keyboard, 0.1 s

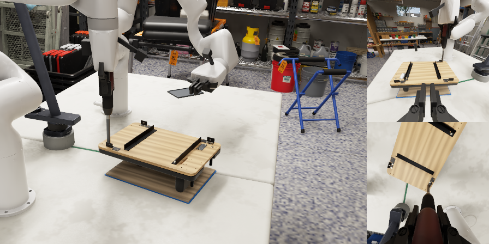R -187 332 974, 2 100 1, 0 1 -100, 33. L 64 408 1206, -49 18 -85, -87 0 50, 8. Camera 610, 2 40 91, 100 -5 0

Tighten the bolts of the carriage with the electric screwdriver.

R> f1 x33
